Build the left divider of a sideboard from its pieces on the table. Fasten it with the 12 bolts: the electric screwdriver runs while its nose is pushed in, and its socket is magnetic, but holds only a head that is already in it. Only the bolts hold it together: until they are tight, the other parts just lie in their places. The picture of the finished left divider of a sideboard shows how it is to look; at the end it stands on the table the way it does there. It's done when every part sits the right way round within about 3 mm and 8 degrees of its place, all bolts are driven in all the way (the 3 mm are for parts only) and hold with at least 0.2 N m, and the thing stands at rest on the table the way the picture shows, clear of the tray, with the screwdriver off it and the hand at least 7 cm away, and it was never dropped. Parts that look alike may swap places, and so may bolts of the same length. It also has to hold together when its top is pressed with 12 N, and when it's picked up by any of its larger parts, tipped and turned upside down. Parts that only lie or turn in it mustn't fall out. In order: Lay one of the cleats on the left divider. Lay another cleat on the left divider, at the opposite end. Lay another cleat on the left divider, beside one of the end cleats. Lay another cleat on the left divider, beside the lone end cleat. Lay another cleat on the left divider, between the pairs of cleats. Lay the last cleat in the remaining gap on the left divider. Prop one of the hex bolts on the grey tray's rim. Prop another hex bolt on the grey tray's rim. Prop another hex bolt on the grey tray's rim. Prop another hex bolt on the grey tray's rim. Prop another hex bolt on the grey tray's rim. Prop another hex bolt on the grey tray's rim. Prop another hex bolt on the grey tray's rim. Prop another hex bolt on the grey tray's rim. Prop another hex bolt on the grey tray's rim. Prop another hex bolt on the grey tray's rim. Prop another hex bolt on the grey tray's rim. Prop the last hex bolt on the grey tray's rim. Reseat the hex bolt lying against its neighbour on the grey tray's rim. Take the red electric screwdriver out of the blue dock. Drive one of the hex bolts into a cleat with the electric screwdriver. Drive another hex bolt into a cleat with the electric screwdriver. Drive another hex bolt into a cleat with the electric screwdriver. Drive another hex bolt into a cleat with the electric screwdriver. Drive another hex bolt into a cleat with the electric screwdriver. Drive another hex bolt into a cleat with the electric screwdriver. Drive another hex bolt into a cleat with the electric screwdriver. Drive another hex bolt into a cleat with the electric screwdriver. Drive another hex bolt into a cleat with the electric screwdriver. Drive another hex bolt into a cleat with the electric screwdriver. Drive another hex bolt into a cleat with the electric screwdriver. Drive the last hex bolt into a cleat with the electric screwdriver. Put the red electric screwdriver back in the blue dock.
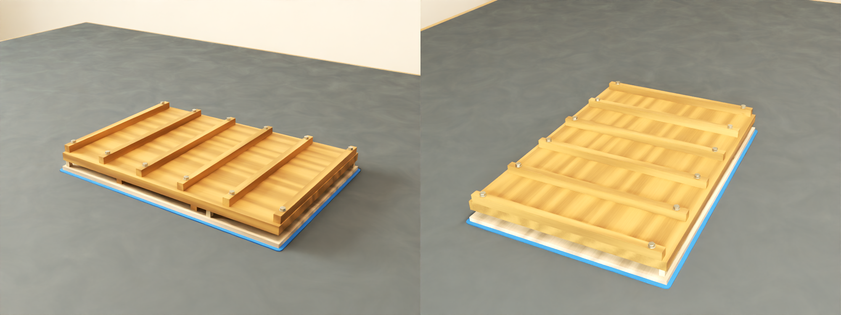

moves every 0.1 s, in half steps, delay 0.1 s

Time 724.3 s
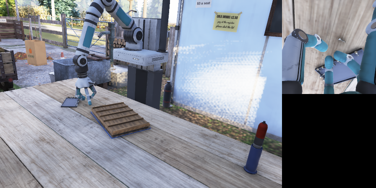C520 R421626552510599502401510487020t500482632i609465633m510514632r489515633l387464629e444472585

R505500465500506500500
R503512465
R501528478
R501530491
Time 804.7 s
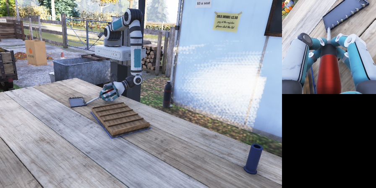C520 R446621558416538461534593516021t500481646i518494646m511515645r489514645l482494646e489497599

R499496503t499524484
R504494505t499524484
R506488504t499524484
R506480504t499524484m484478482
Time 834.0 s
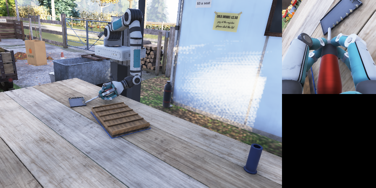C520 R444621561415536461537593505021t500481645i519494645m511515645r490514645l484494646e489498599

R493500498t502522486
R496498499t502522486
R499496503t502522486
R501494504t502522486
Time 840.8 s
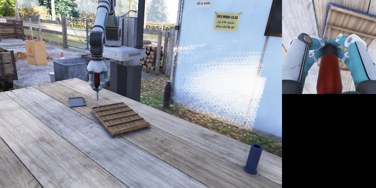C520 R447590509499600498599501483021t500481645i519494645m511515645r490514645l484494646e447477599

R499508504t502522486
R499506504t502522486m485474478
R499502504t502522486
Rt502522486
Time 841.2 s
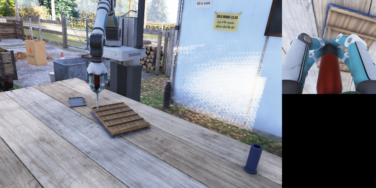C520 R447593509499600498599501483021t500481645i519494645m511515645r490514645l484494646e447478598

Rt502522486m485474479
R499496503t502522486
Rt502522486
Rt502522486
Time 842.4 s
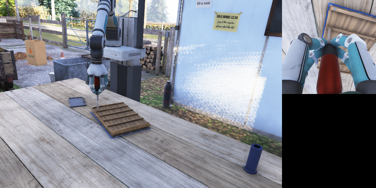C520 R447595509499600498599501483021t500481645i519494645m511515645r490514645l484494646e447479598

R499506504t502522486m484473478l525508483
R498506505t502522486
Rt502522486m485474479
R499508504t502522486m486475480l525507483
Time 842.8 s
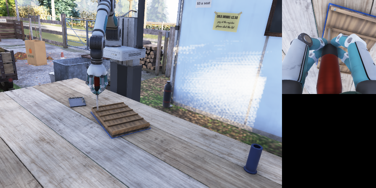C520 R447595509499600498599501483021t500481645i519494645m511515645r490514645l484495646e447479597

Rt502522486
Rt502522486m485474479
Rt502522486m485473478r518476478
R499508504t502522485
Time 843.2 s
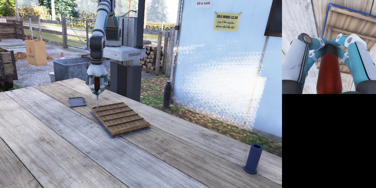C520 R447595509499600498599501483021t500481645i519494645m511515645r490514645l484495646e447479597

Rt502522485m485474479
Rt503522485
R499508504t503522485i469513476m484473478
Rt503523485i469513475
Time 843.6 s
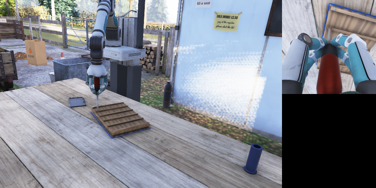C520 R447595509499600498599501483021t500481645i519494645m511515645r490514645l484495646e447479597

Rt503523486
Rt503523485i469513476r519475477
Rt503523485i470513477
R499508504t503522485m485474479
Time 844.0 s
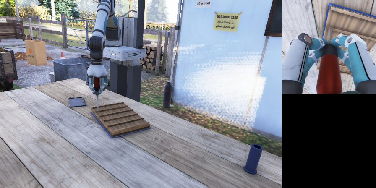C520 R447596509499600498599501483021t500481645i518494645m511515645r490514645l484495646e447480597

Rt503522485i471513478r518476478
R499508504t503522485
Rt503523485i470513476m484473477
R499510504t503523485i469513476r518475477
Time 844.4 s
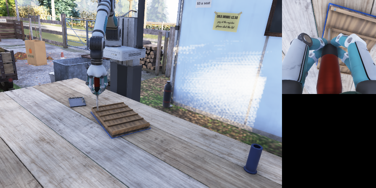C520 R447596509499600498599501483021t500481645i519494645m511515645r490514645l484495646e447480597

Rt503523485m484473478
Rt503523485i470513477m485474479
Rt503523485
R499510504t503523485m484473478
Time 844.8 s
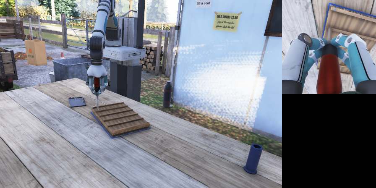C520 R447596509499600499599501483021t500481645i518494645m511515645r490514645l484495646e447480597

Rt503523485
Rt503523485
R499510504t503523485
Rt503523485
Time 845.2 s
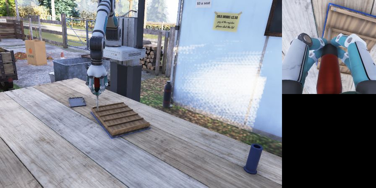C520 R447596509499600499599501483020t500481645i518494645m511515645r490514645l484495646e447480597

R500512506t503523485m485474479
Rt503523485
Rt503523485m484473478
Rt503523485
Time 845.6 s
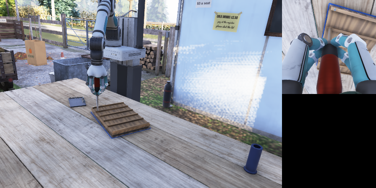C520 R447596509499600498599501483020t500481645i518494645m511515645r490514645l484495646e447480597

R499512504t503523485
Rt503523485
Rt503523485
Rt503523485
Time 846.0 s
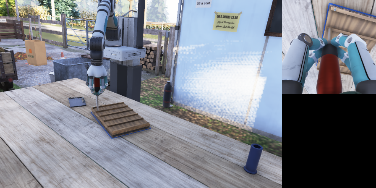C520 R447596509499600498599501483020t500481645i518494645m511515645r490514645l484495646e447480597

Rt503523485
Rt503523485
Rt503523485l525506483
Rt503523485
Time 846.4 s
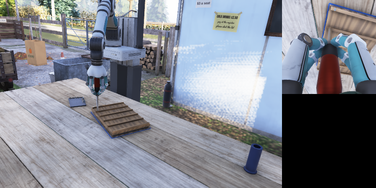C520 R447596509499600499599501483020t500481645i518494645m511515645r490514645l484495646e447480597

Rt503523485
Rt503523485
Rt503523485
Rt503523485
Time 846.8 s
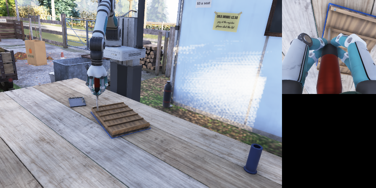C520 R447597509499600499599501483020t500481645i518494645m511515645r490514645l484495646e447480597

Rt503523485
Rt503523485r518476478
Rt503523485
Rt503523485
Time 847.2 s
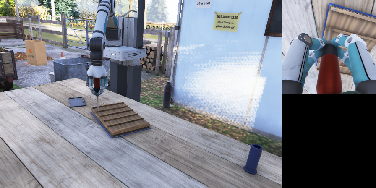C520 R447597509499600499599501483020t500481645i518494645m511515645r490514645l484495646e447480597

Rt503523485
Rt503523485i471517477m482476479r516474478l525503484
Rt503522485m480477479r514473478l525501484
Rt503523485m483476479
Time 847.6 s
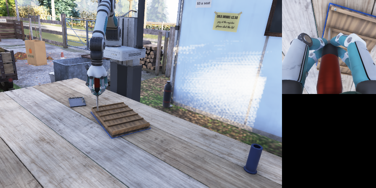C520 R447597509499600498599501484021t500481645i519493645m512514645r491515645l484495646e447480597

Rt503523485m483474478l524504484
R498510507t503523485m483473477r517475478
Rt503523485
Rt503523485m483474478
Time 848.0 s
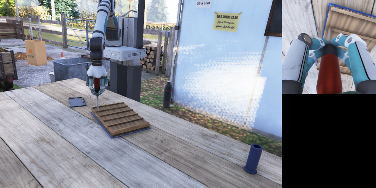C520 R447597509499600498599501483021t500481645i519494645m511515645r490514645l484495646e447480597

Rt503523485i470515476
Rt503523485
Rt503523485
Rt503523485
Rt503523485
Rt503523485
Rt503523485
Rt503523485
Rt503523485
Rt503523485
Rt503523485
Rt503523485
Rt503523485
Rt503523485
Rt503523485
Rt503523485
Rt503523485
Rt503523485
Rt503523485
Rt503523485i470516476
Rt503523485
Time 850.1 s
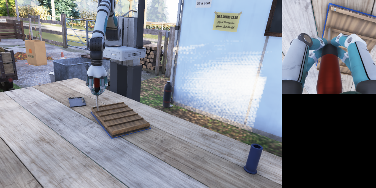C520 R447597509499600498599500483021t500481645i519494645m511515645r490514645l484495646e447480597

Rt503523485
Rt503523485i471515477
Rt503523485
Rt503523485
Rt503523485i470515476
R499506504t503523485
R499498504t503523485
R499488504t503523485i471515477
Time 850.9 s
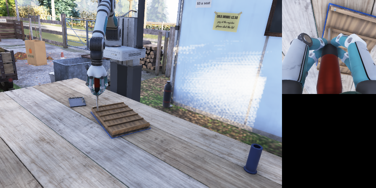C520 R447597509499600498599501483021t500481645i519494645m511515645r490514645l484495646e447480597

R498480505t503523485
R492470507501506497500t503523485i470515476
R475452519501526491500t503522485m484473478
R457456534503546484500t503522485m484473477
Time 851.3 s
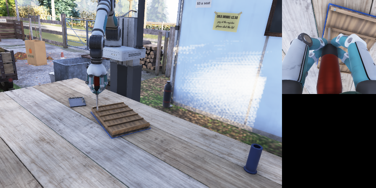C520 R447593509500600499598500481021t500481645i519495645m511515645r490514645l484494646e447478598

R441476545507560478500t503522485i471515477
R433496552512568475500t503523485i470515477m484472477
R430504556516570473500t503523485i470515476
R431506559518570473500t503523485
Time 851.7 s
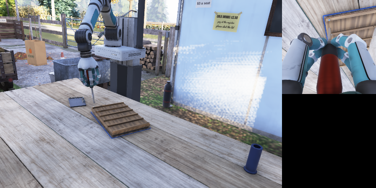C520 R435588518515599501581488442021t500481645i519495645m511515645r490514645l484494646e437472604

R434508561519570475500t503523485i471515477m484473477r518476478
R436508560519570475500t503523485
R438508561519568475500t503523485
R440510565520568472500t503523485i470514476
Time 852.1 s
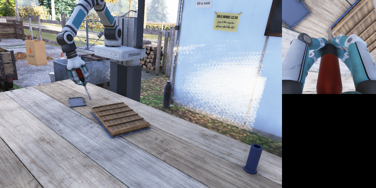C520 R421590531535594501536487408021t500481645i519495645m511515645r490514645l484494646e425470608

R441512569522568471500t503523485l524506484
R442512571522568471500t503523485
R447512573522566471500t503523485i470514477m485472477
R449514574522564471500t503523485
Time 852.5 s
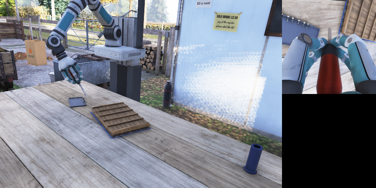C520 R408593545553584491483501402021t500481645i518495645m511515645r490514645l484494646e413470614

R452514576523564469500t503523485
R455512579523564467500t503523485
R461514579522564465500t503523485i471514477
R467516577522564465500t503522485m485473478
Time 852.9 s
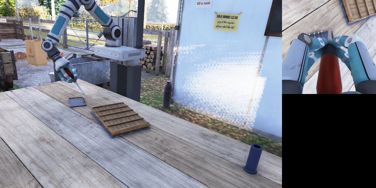C520 R398596560564573476441526424021t500481645i518495645m511515645r490514645l484494646e401470622

R473518577521564463500t503522485
R476518578521562463500t503523485i470514476m485472477
R478518579521562461500t503523485
R482516578520560459500t503523485
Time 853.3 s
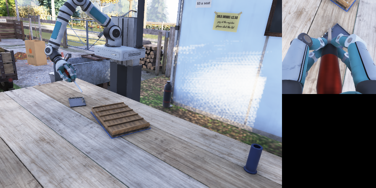C520 R392600576565560454424555465021t500481645i518495645m511515645r490514645l484494646e390472632

R486514577517560458500t503523485i470514477
R490514575517562456500t503523485
R494516576517562456500t503523485m485473478
R497522573514558455500t503523485
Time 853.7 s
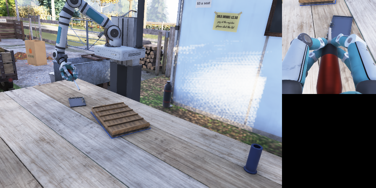C520 R388603592556548432440580508021t500481645i518495645m511515645r490514645l484494646e380476646

R500536561511550458500t503522485l523506484
R501548546509540465500t503522485r518477478
R502552525506526475500t503523485m485472477
R503542509503512484500t503523485i470514476r519476478
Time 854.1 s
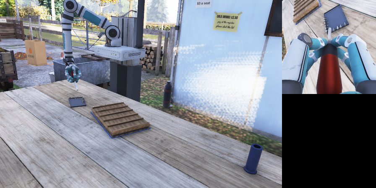C520 R387611605540539417476592532021t500481645i518495645m511515645r490514645l484494646e370485659

R503522503t503523485
Rt503523485m485472478
R503498501501500502500t503523485i470513477
Rt503523485
